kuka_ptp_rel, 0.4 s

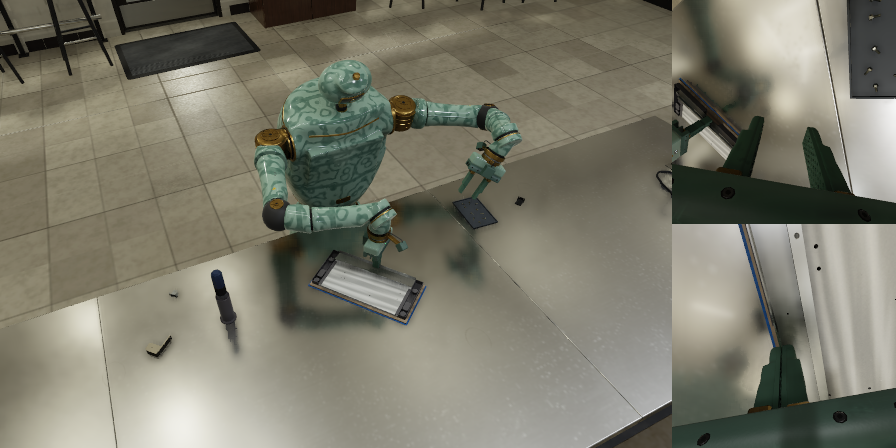R joints 105 21 -88 92 124 -111 69, 556 -69 37, -2 -1 -100, 61 -79 -1, 0. L joints 92 70 -56 106 150 -111 45, 505 290 155, 0 -50 -86, 50 75 -44, 40. Torso joints 147. Base. Camera 1470 -598 1192, -67 29 -68, 42 91 -2

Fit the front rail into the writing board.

R: PTP_REL {A1 -0.22, A2 0.26, A3 0.06, A4 1.25, A5 -1.10, A6 0.69, A7 0.58}
L: PTP_REL {A1 -0.03, A2 -0.01, A3 0.01, A4 0.01, A5 -0.06, A6 0.05, A7 -0.03}
